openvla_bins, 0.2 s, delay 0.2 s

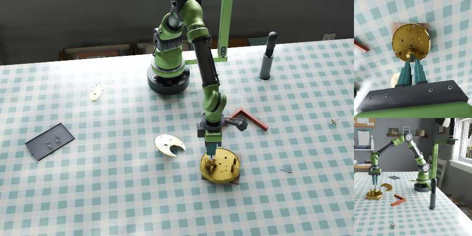R 109 99 1371, 1 66 75, 2 75 -66, 13. Camera 1974, 0 -65 -76

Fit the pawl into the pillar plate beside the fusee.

156 133 127 127 141 132 122
